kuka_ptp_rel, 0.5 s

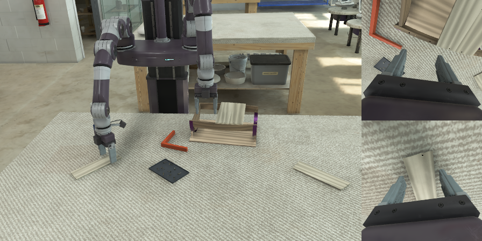R joints -3 82 16 44 0 38 45, 563 -162 26, 0 0 -100, 66 75 0, 78. L joints 12 36 24 104 0 16 -12, 412 265 181, 0 0 -100, -1 100 0, 68. Torso joints 815. Base. Camera 1757 342 841, -88 -13 -46, -12 99 -4

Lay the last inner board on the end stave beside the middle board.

R: PTP_REL {A1 0.00, A2 2.71, A3 -1.07, A4 -2.16, A5 0.00, A6 0.52, A7 0.00}
